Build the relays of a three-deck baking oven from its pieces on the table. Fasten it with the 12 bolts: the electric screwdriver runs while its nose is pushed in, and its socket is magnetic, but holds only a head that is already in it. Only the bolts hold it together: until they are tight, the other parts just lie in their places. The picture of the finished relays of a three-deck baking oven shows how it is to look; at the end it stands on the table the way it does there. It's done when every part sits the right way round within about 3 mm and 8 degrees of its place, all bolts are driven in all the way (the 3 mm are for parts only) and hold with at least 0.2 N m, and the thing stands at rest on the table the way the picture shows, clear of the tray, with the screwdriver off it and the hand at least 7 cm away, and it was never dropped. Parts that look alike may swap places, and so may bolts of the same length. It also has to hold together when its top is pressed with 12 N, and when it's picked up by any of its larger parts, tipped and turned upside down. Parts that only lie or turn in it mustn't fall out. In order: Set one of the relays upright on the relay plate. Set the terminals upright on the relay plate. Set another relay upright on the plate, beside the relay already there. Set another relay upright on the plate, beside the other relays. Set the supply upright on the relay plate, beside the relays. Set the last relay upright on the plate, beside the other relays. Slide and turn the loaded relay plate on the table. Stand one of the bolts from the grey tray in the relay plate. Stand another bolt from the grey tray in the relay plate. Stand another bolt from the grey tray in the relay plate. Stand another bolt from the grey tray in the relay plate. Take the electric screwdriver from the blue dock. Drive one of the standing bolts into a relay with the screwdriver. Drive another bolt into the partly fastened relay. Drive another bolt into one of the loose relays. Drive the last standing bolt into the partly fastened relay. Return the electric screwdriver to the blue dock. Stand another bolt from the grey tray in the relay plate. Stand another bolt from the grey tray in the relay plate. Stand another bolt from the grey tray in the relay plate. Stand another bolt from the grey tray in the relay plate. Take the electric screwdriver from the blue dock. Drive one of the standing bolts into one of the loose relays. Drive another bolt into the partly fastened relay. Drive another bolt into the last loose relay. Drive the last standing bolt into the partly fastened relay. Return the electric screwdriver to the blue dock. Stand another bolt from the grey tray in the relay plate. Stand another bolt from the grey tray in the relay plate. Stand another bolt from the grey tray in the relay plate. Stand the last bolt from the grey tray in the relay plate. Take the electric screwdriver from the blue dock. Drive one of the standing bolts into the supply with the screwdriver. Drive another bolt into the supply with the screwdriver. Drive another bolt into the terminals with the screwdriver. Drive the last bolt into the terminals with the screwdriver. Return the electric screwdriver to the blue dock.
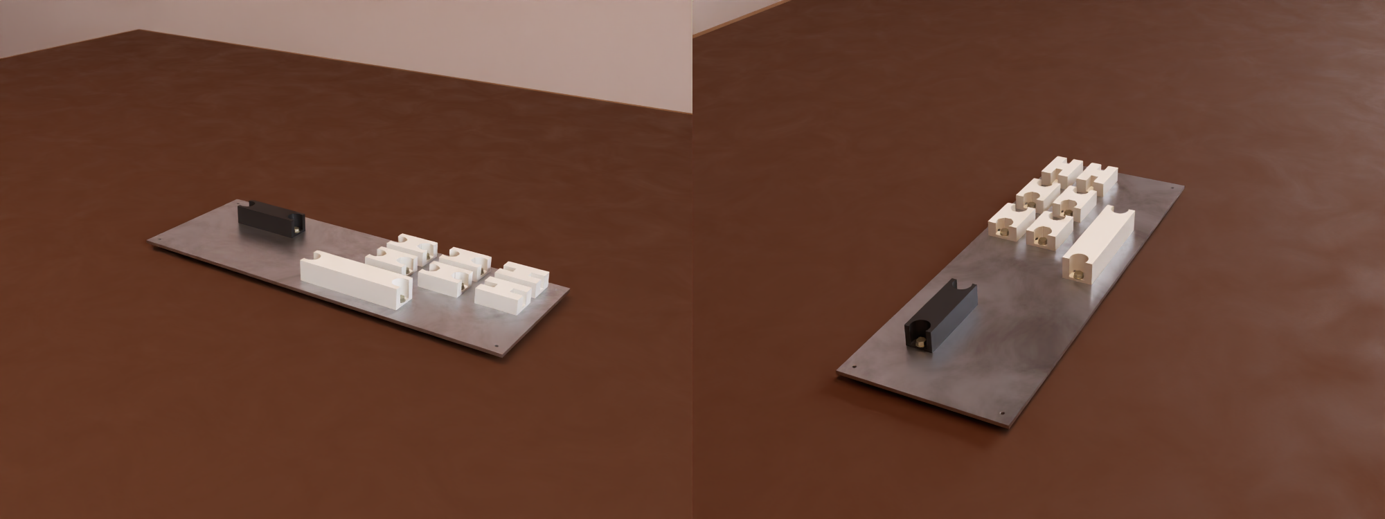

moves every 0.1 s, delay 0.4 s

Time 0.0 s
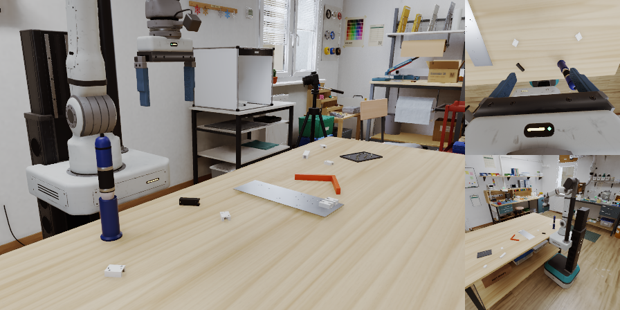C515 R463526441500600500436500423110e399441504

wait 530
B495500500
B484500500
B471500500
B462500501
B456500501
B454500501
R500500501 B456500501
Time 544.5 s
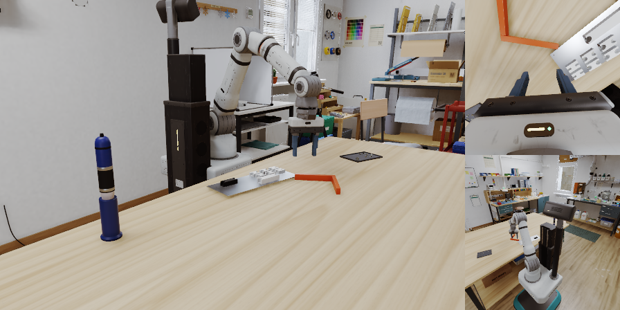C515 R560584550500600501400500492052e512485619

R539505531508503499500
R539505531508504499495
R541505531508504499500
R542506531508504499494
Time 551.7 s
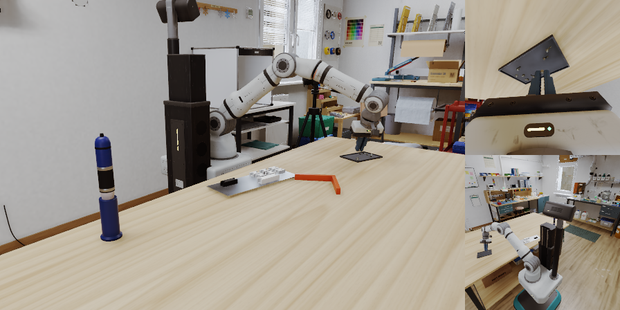C515 R624592604496589545400496499006e551508621

R452499475492513504500
R453499474492513504500
R453498473492513503500
R453498472493513503500
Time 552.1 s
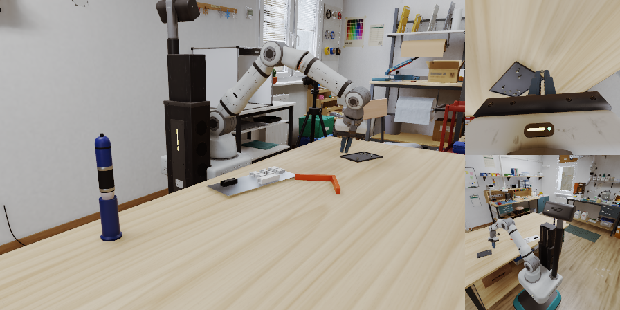C515 R606592594497593536402490518006e539497622

R453498473493513503500
R453499474492513503500
R453499477492513502500
R454498478492513501500
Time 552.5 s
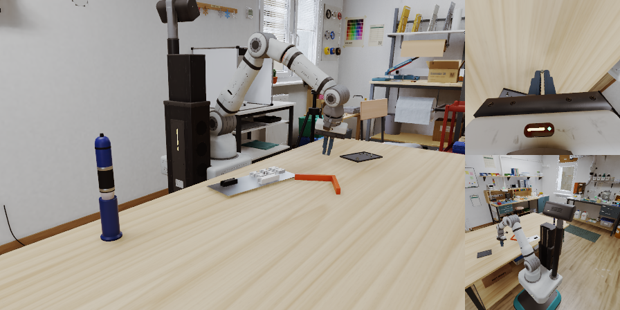C515 R586591583498597525408488537006e526489623

R454497478492513501500
R455496478493513501500
R457498479493513501500
R462502481494511501500
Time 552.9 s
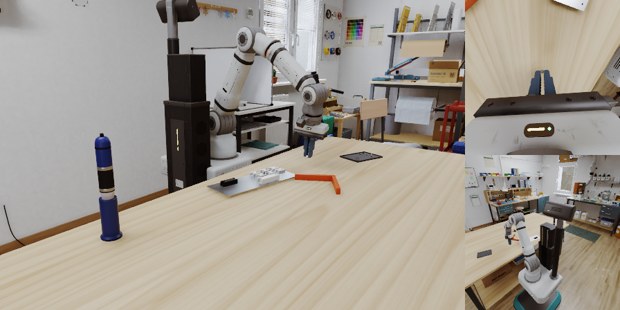C515 R566591573499599516417490556006e515484624

R470505485495509501500
R478506489497506500500
R488506494498503500500
R496505498
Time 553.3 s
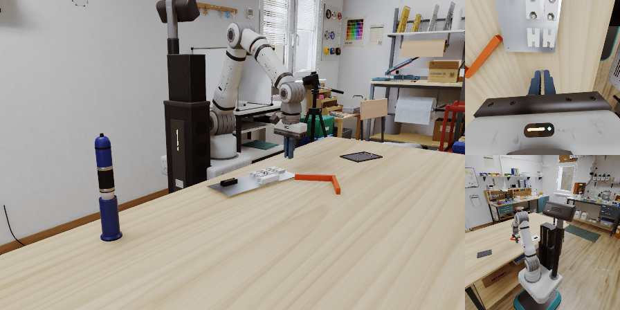C515 R547590564500600505430496571006e505480627

hold
hold
hold
R500500500
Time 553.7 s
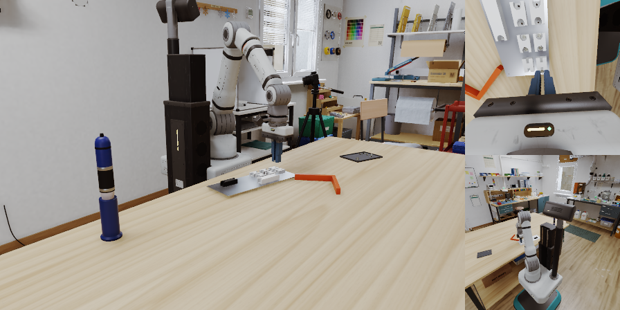C515 R537592559500600500437500577006e502479626

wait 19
R500501501500501500500
R501502501
R501504501
R501505501
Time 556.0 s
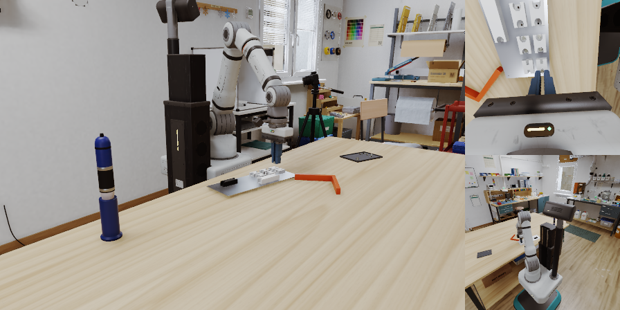C515 R537593559500600500437500577006e502480626

R501506501
R501506500
R500505499
R500503499
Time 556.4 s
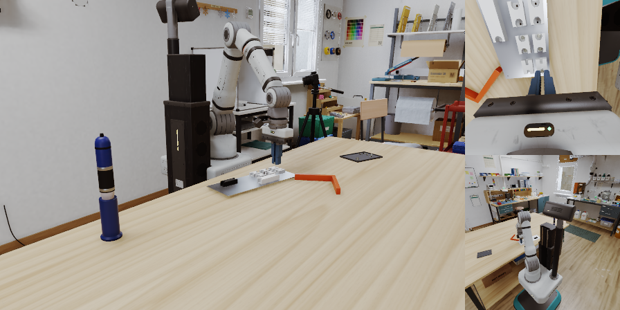C515 R537594559500600500437500578006e502480626

R500501500
R500500500500500500514
R500500500500500500505
R500500500
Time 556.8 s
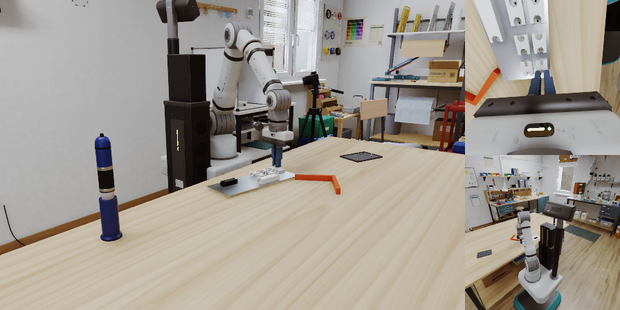C515 R537596559500600500437500578006e503480624

hold
hold
hold
hold
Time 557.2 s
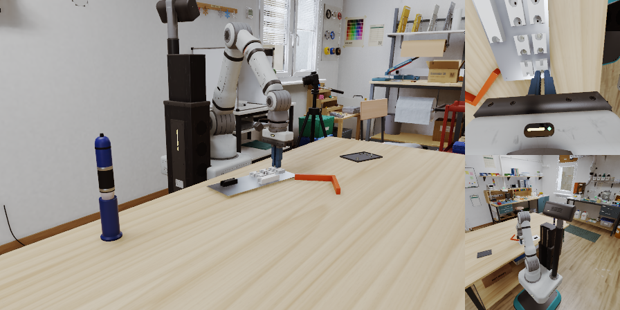C515 R537597559500600500437500578011e503481624

hold
hold
hold
hold
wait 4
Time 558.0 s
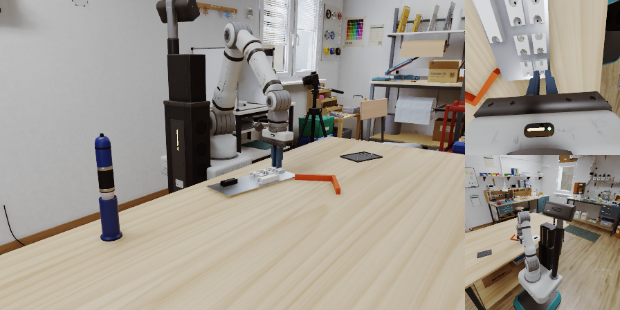C515 R537597559500600500437500578011e503481624

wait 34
R500497500
R500494500
R503490502500501499500
R507487505
R516488509500502498500
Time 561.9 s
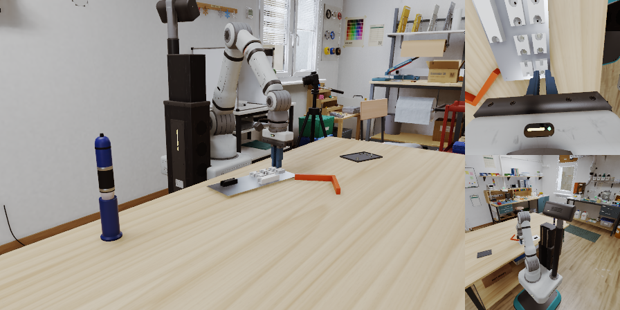C515 R537597559500600500437500578011e503481624

R525491514501503497500
R534494520501504495500
R541497524502505494500
R544499527502505494500
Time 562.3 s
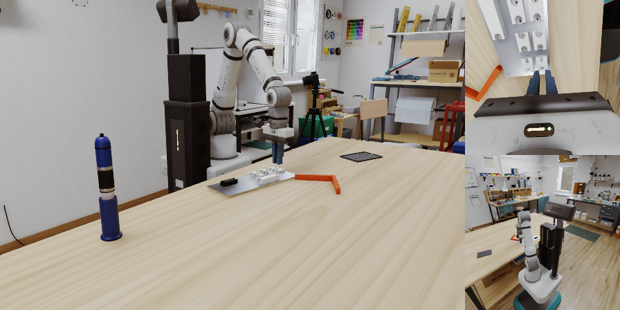C515 R538593560501600500438500579011e502479627

R544501528502505494500
R544502528502505493500
R546503527503506493500
R546503527503506493500
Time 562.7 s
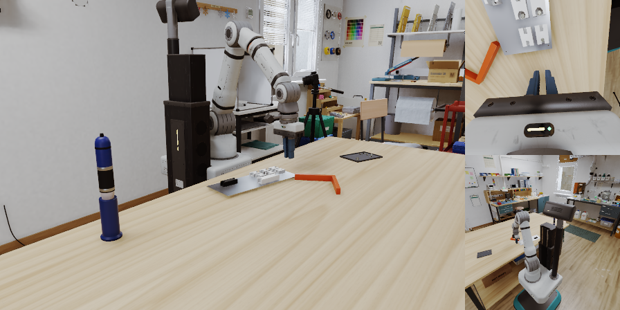C515 R552590567507600501443503582011e505479630

R545502529503505493500
R545500529503505493500
R547499529504505493500
R548498527504506493500
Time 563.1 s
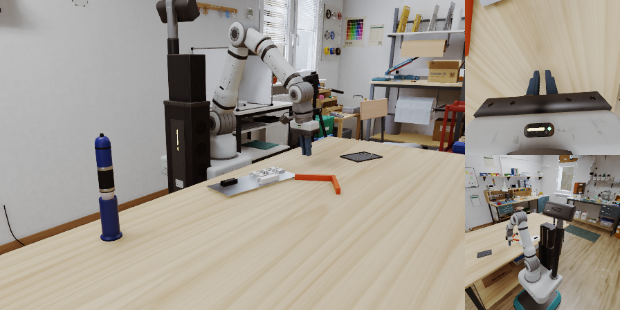C515 R571591579516599503450505586011e510479633

R546499526503506493500
R545501527503505494500
R543502528504505494500
R543501527504505493500
